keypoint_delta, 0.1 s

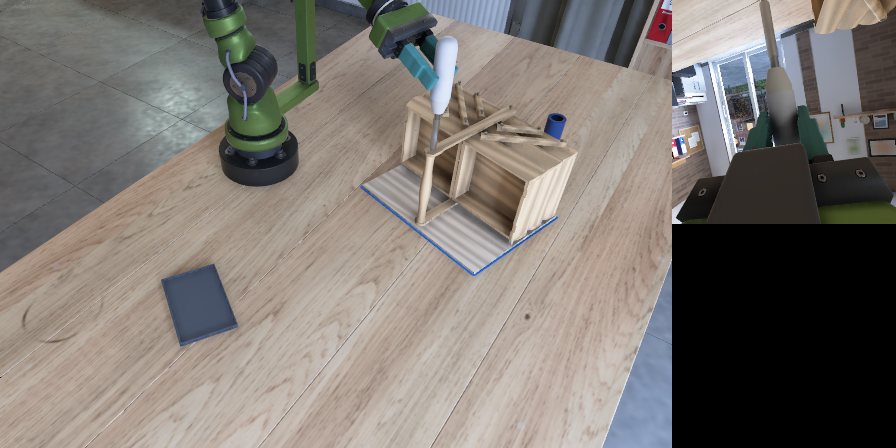R 165 451 811, 57 43 -70, 78 0 63, 33. Camera 1533, 0 69 72, 100 -1 0

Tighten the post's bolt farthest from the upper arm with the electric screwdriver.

R499501503527500521475500479
